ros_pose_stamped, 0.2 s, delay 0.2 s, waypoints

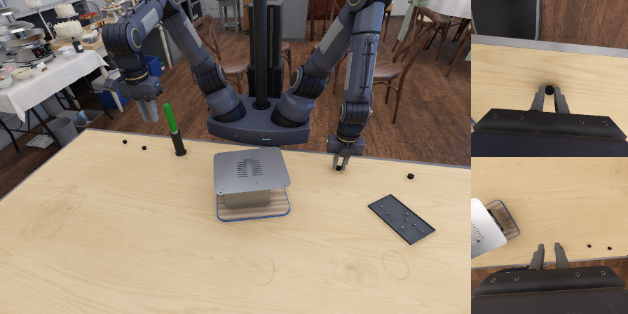R 466 -245 280, 0 0 -100, 0 -100 0, 20. L 301 345 19, 0 -1 -100, 0 100 -1, 18. Camera 1000 199 657, -71 -25 -66, -26 96 -8
right_pose: {position: {x: 0.4656, y: -0.2454, z: 0.2802}, orientation: {x: 1.000, y: -0.001, z: 0.002, w: 0.002}}
right_gripper: {position: 0.0205}
left_pose: {position: {x: 0.3010, y: 0.3447, z: 0.0193}, orientation: {x: 0.000, y: 1.000, z: -0.004, w: 0.002}}
left_gripper: {position: 0.0182}

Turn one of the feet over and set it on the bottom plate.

right_pose: {position: {x: 0.4727, y: -0.2332, z: 0.2802}, orientation: {x: 0.999, y: -0.001, z: 0.001, w: -0.050}}
right_gripper: {position: 0.0305}
left_pose: {position: {x: 0.3071, y: 0.3412, z: 0.0343}, orientation: {x: 0.001, y: 1.000, z: -0.003, w: -0.001}}
left_gripper: {position: 0.0132}
